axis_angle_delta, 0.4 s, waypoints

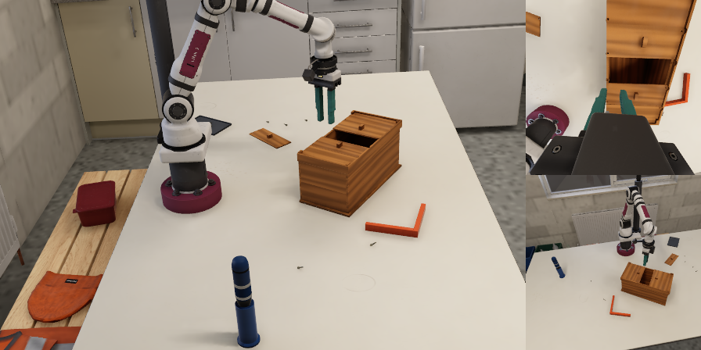R 387 51 209, 0 -1 -100, 81 -59 1, 24. Camera 363 -1603 975, -8 87 -49, 100 5 -8

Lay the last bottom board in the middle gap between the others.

position: -7.8 13.3 -5.3; rotation: 0.05 0.07 -1.00 5.4
